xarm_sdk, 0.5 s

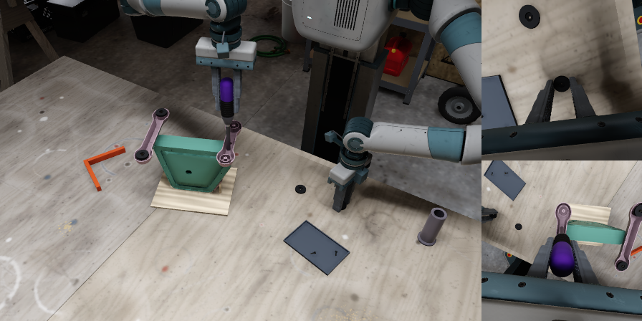R 553 -76 321, 2 2 -100, 36 -93 -1, 33. L 424 222 13, 0 0 -100, -98 22 0, 31. Base. Camera 1266 410 976, -61 -38 -70, -53 85 0
right.set_servo_cartesian([553.4, -75.6, 321.5, -179.5, -1.4, 21.3])
right.set_gripper_position(220)
left.set_servo_cartesian([423.6, 221.5, 12.9, 179.9, -0.2, -102.8])
left.set_gripper_position(208)
base.move(0.0, 0.0, 0.0)

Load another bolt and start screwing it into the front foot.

right.set_servo_cartesian([553.5, -76.8, 316.7, -180.2, -0.1, 21.0])
right.set_gripper_position(154)
left.set_servo_cartesian([424.3, 222.4, 12.1, 179.8, -0.2, -102.8])
left.set_gripper_position(143)
